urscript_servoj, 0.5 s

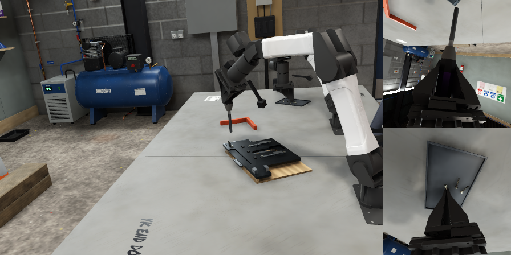R joints -60 42 71 67 90 -54, 241 -679 15, 0 0 -100, 9 100 0, 2. L joints 39 21 75 32 90 1, 473 -34 201, 62 -49 -61, 61 79 -2, 30. Camera 276 1222 540, 25 -91 -32, -97 -23 -10
servoj([-1.0401, 0.7317, 1.2454, 1.1683, 1.5713, -0.9471]) # right
rq_move(249) # right
servoj([0.6784, 0.3698, 1.3025, 0.5582, 1.5731, 0.0250]) # left
rq_move(154) # left

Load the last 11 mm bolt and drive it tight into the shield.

servoj([-0.9723, 0.5988, 1.2092, 1.2615, 1.4996, -0.7291]) # right
rq_move(255) # right
servoj([0.8380, 0.1960, 1.4172, 0.4314, 1.6621, 0.2214]) # left
rq_move(188) # left
